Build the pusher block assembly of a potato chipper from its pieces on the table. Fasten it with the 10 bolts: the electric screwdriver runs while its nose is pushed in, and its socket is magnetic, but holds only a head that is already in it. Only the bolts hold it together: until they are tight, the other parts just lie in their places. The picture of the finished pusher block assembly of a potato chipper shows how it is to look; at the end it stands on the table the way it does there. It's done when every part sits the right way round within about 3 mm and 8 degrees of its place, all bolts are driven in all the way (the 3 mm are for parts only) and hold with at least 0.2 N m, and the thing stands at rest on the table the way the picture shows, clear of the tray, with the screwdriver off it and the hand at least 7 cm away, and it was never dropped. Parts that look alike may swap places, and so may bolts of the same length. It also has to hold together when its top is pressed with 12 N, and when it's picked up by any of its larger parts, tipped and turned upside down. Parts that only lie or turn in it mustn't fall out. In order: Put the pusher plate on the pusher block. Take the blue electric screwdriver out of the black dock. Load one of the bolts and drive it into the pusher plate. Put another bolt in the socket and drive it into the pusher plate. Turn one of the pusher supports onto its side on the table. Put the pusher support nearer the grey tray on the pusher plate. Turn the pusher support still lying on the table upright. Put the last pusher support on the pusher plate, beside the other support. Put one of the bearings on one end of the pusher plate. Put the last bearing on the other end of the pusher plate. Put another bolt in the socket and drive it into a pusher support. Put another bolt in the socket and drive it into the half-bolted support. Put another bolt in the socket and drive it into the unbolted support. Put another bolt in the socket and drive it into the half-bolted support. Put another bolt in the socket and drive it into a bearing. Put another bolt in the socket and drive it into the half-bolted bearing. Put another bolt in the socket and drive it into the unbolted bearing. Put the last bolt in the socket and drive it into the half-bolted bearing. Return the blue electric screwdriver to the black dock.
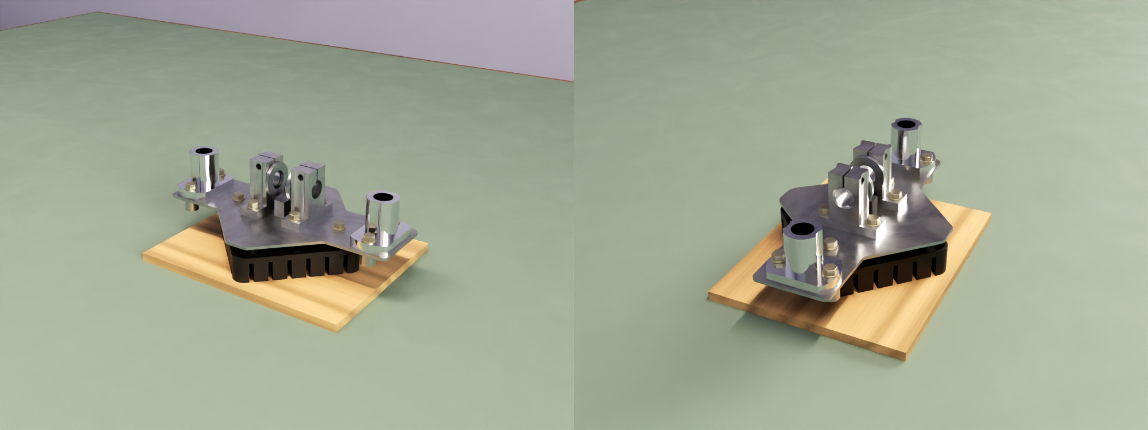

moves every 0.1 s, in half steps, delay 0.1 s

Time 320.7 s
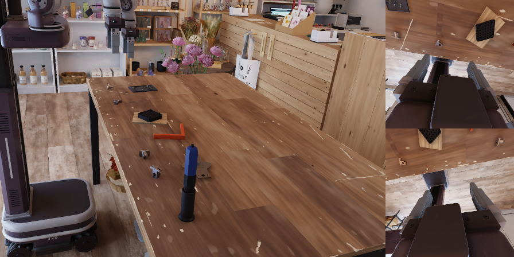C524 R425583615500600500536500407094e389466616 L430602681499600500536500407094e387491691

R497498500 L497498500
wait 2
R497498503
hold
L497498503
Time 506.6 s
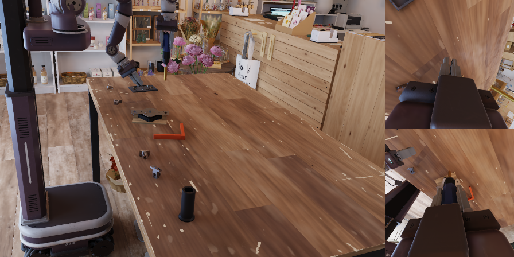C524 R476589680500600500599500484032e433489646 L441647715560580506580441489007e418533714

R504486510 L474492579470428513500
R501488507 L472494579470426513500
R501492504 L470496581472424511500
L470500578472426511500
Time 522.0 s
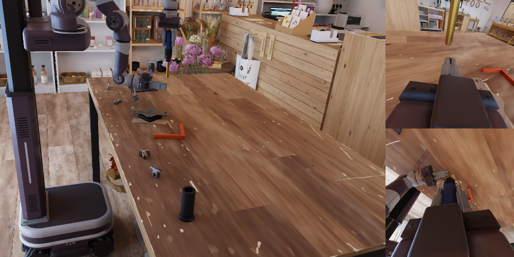C524 R478587682500600500599500484032e433490647 L477637679598510486486500401003e415563687

hold
hold
L499496499
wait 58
R496498499
R496504496
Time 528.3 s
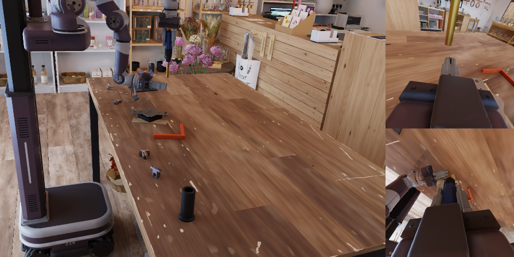C524 R478587682500600500599500484032e433490646 L478637679598510486486500401003e415563687

R494510492
R493518487
R493518487
R494514492
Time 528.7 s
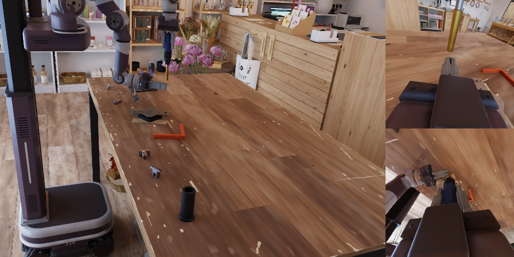C524 R477591680500600500599500484032e434491646 L478637679598510486486500401003e415563687

R496508496
R497506497
R499504499
R497502500
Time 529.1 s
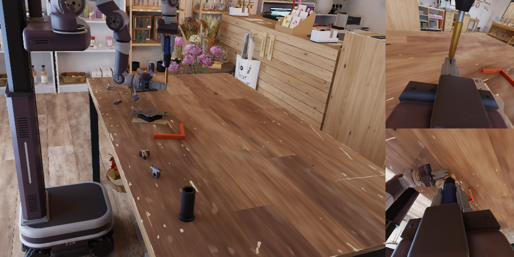C524 R477594679500600500599500484032e434492646 L478637679598510486486500401003e415563687

R497500500
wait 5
R497502500
R497506500
R497508500
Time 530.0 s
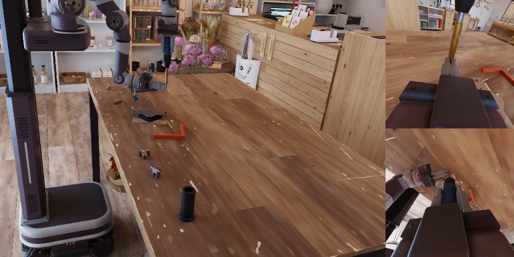C524 R477594679500600500599500484032e434492647 L478638679598511486486500401003e415563687

R496508499
hold
hold
R497498500
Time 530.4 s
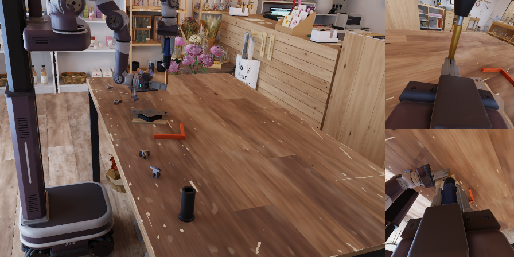C524 R477595679501600500599499484032e434492647 L478638679598511486486500401002e415563687

R497492500
hold
R497496500
hold
hold
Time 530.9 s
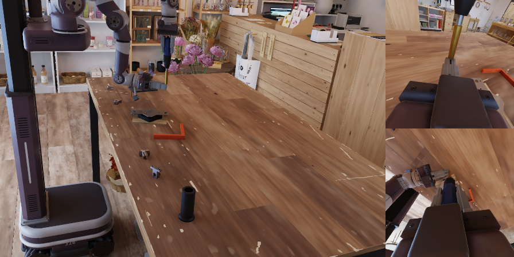C524 R477594679501600500599499484032e434492647 L478637679598510486486500401002e415563687

hold
L497498500500500500522
hold
R497496500
hold
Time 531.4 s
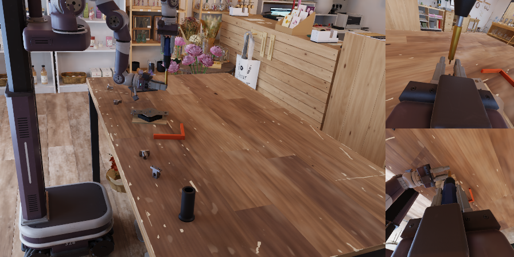C524 R477595679500600500599500484032e434492647 L478637679598510486486500401024e415563687

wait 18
R497494500 L493500499
R497492500 L486502497500502500483
R496488499 L475506489503504506500
R496486496 L463512477506510514500
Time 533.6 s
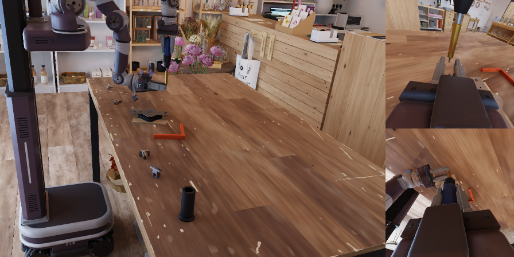C524 R477594679500600500599500484032e434492647 L476638678598511485485500401004e415563687

R494492483 L453522453510520530500
R492504463 L448532431513528544500
R487520442 L451534425515532550500
R486532426 L456534428517532548500
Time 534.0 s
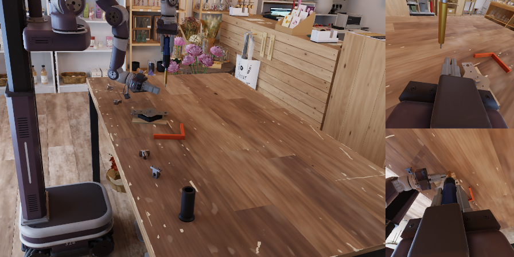C524 R476595674501600500599500484032e434490643 L466643668589535472470502405004e416553682

R483540418 L472534443514526537500
R485542417 L485534462508516525500
R485542422 L496530476503508514500
R485540433 L501528487
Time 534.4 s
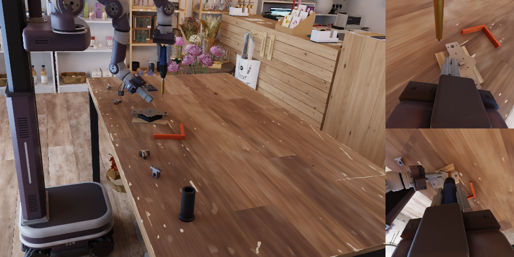C524 R473604657501600501599499484032e437491636 L461651657574557464455500411004e417549678

R487538450 L503524494
R490534470 L501518499
R493528487 L501510499
R496518496 L500508500
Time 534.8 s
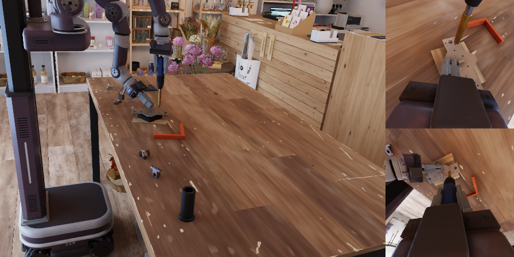C524 R471613648500600500599500484032e441495634 L462656656573558463455500411004e417554678

R497506500 L499504501
hold
L496504501
hold
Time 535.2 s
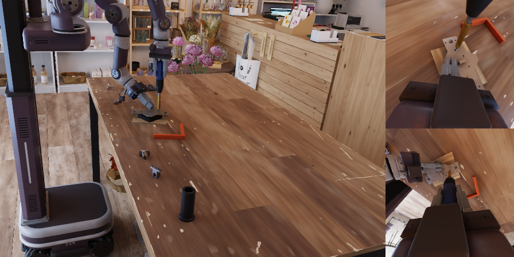C524 R471615647500600500599500484032e441496634 L463656655573558463455500411004e417554678

hold
hold
hold
R497496500
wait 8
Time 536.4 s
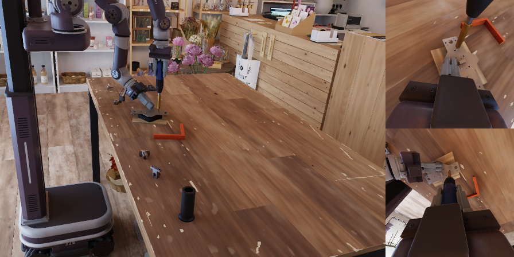C524 R471615647500600500599500484032e441496634 L463656655573557463455500411004e417555678

hold
hold
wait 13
R499498504
hold
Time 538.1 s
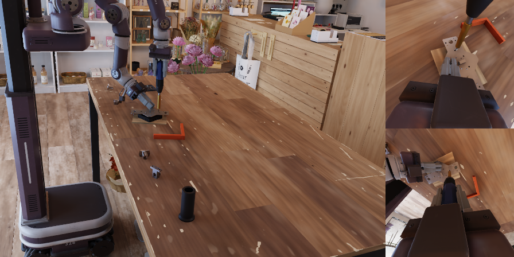C524 R471615648500600500599500484032e441496634 L463656655573557463455500411004e417555678

R500502503
R500506503
R499508501
R500506500
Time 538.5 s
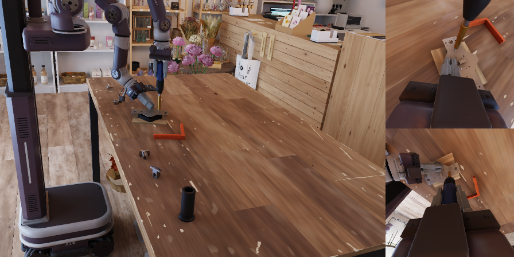C524 R472617648500600500599500485032e442498635 L463656655573557463455500411004e417555678

R500504500
R499502501
R499502501
R497504503
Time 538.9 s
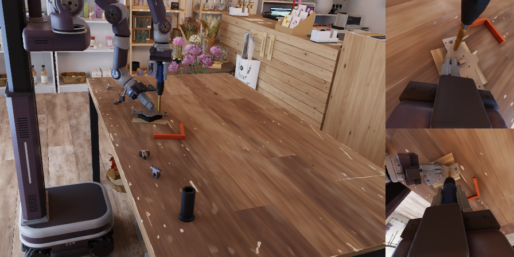C524 R472619648500600500599500485032e443499635 L463656655573557463455500411004e417555678

R499506501
R499506501
hold
hold
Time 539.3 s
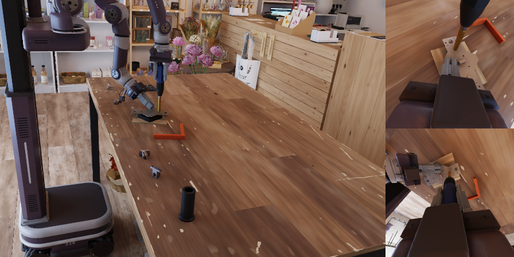C524 R472619648500600500599500485032e443500635 L463656655573557463455500411004e417555678

hold
hold
hold
R500504500
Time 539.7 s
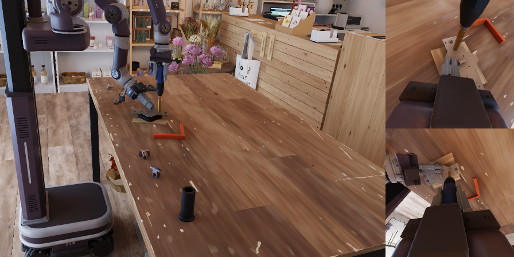C524 R472619648500600500599500485032e443500635 L463656655573557463455500411004e417555678

R499506499 L494504500
R499506499
R499506501
R499506501
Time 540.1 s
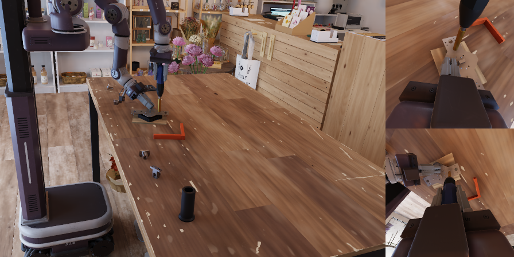C524 R472620648500600500599500484032e444500635 L463656655573557463455500411004e417555678

hold
hold
hold
R499506499
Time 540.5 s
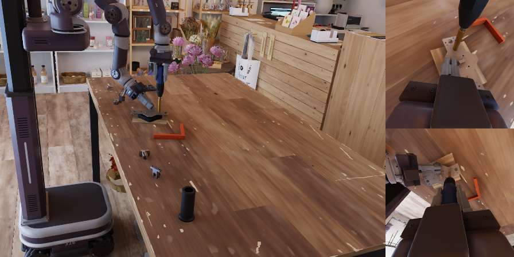C524 R472620648500600500599500485032e444500635 L463656655573557463455500411004e417555678

hold
hold
hold
R497506500
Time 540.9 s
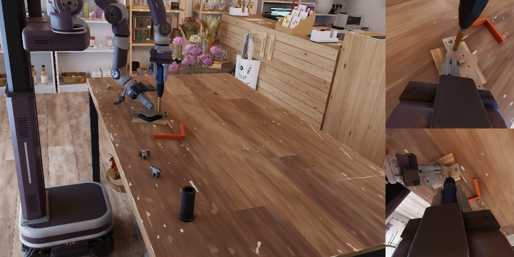C524 R472620648500600500599500485032e444501635 L463656655573557463455500411004e417555678

R499506499
hold
hold
R499506499
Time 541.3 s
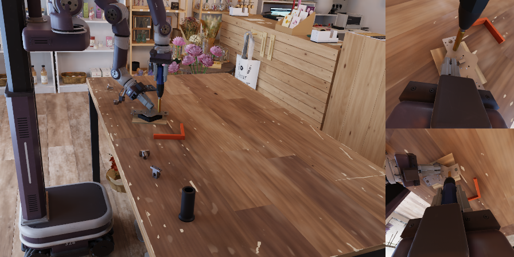C524 R472621648500600500599500485032e444501635 L463656655573557463455500411004e417555678

hold
R499506499
R497506500
hold
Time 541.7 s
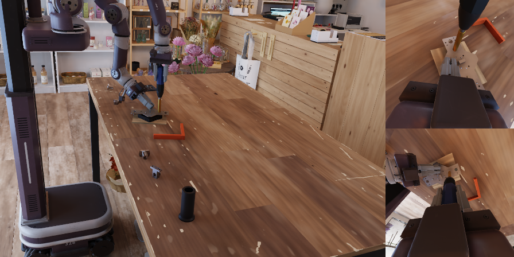C524 R472621648500600500599500484032e444501635 L463656655573557463455500411004e417555678

R499506501
hold
R500508500
hold
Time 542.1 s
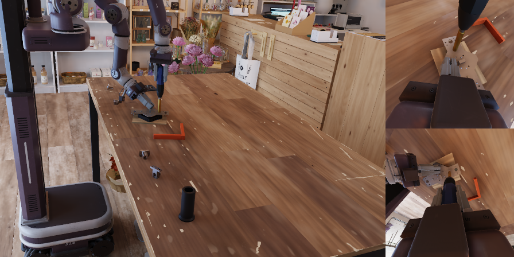C524 R472621648499600500599501485032e444501635 L463656655573557463455500411004e417555678

hold
R499508499
hold
hold
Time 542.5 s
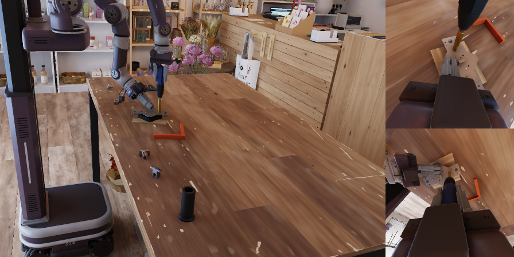C524 R472621648500600500599500485033e444501635 L463656655573557463455500411004e417555678

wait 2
R497510500
hold
R500510500
hold
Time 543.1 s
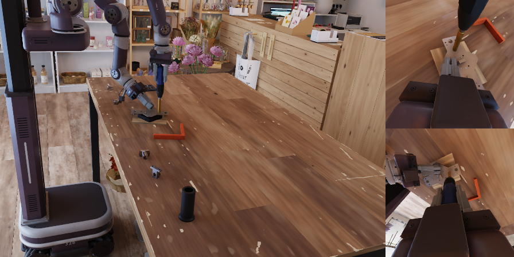C524 R472621648500600500599500484033e444501635 L463656655573557463455500411004e417555678

hold
hold
hold
hold
hold
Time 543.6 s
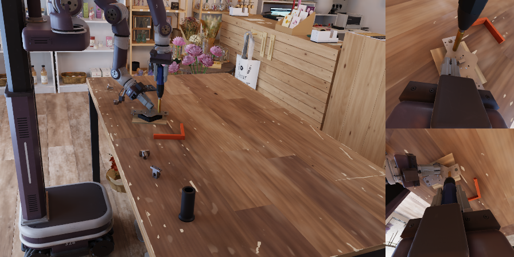C524 R472621648499600500599501484033e444501635 L463656655573557463455500411004e417555678

hold
R499508499
R499504499
R500498500
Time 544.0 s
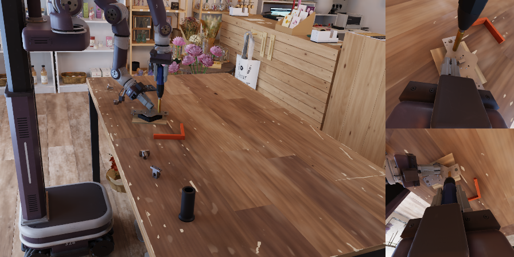C524 R472621648500600500599501484033e444501635 L463656655573557463455500411004e417555678

R499490501
R499486501
R500486500
R500482500
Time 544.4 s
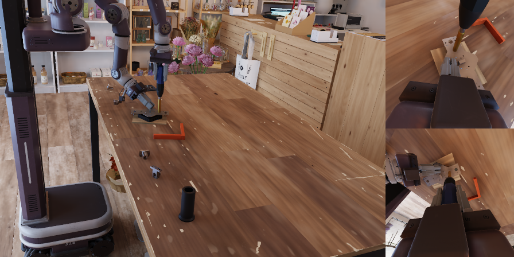C524 R472620648500600500599501484033e443500635 L463656655573557463455500411004e417554678

hold
hold
hold
hold
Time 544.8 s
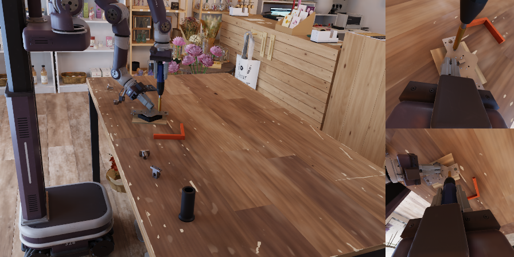C524 R472618648500600500599500484033e443499635 L463656655573557463455500411004e417554678

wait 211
R499492501
R499486499 L494498503
R499476499 L492488503
R499460501 L492468503
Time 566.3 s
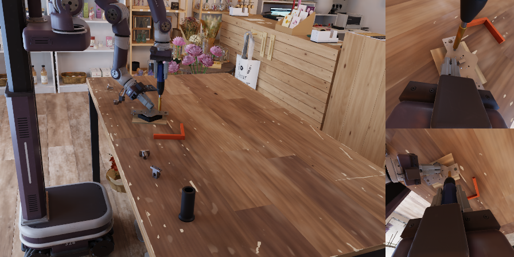C524 R472617648500600500599500484033e442497634 L462656656573558463455500411004e417553678

R497446500 L490448504500502500536
R493440490 L489434506
R492442475 L490428504
R490452453 L496430501
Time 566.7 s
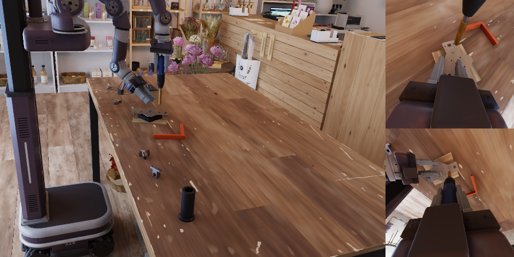C524 R472606646500600500599500485033e437488631 L461645657572558463454500411040e417541678

R486464432 L500436500
R485474411 L500452500
R482480400 L500470500
R478484395 L500484500
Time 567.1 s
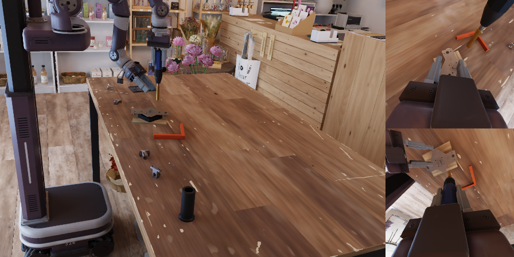C524 R469600631500600501599500485033e433482620 L460634657572558463454500411040e417531679

R473484397
R473482394
R476480391
R478478390
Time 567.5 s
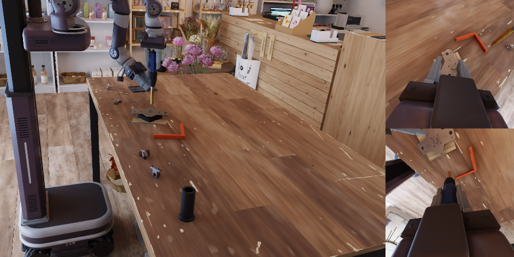C524 R465597608500600501599500485033e429478606 L461633656572558462454500411040e417530679

R480478392
R482480400
R485486417
R489492443
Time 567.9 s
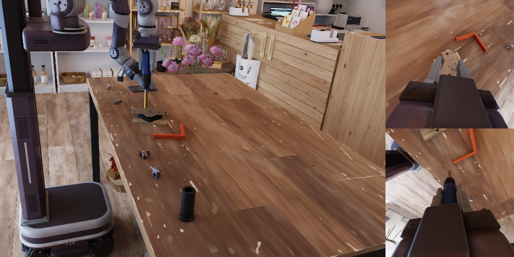C524 R461593586500600501599500485033e425476596 L461633656572558462454500411040e417530679

R492494469
R494496489
hold
hold
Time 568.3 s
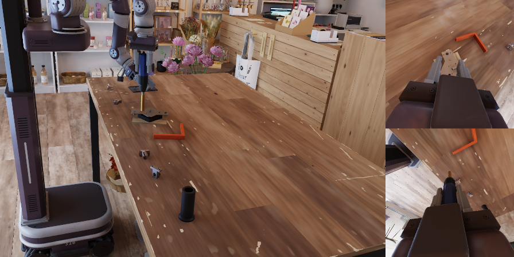C524 R460593580500600500599500484033e425476594 L461633656572558462454500411040e417530679

hold
hold
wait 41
B500498500
B500493500
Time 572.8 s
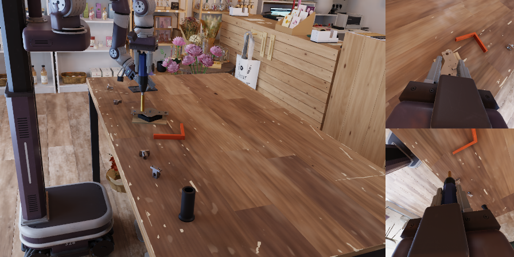C524 R460593580500600500599500484033e425477593 L461633656572558462454500411040e417530679

B499486500
B499479500
B499472500
B499466500
